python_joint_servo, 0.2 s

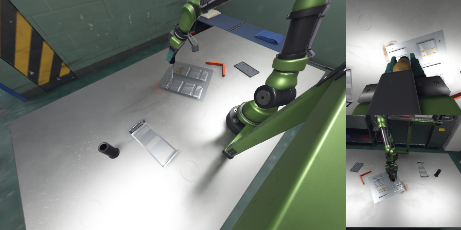R joints 28 21 42 104 -28 42 -11, 480 71 171, 39 13 -91, 34 -94 1, 37. Camera 31 455 531, 39 -35 -85, -66 -75 0
arm.servo_j([0.487, 0.370, 0.726, 1.814, -0.484, 0.741, -0.194])
arm.gripper.move(0.037)

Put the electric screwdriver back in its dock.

arm.servo_j([0.489, 0.367, 0.728, 1.811, -0.482, 0.746, -0.198])
arm.gripper.move(0.028)
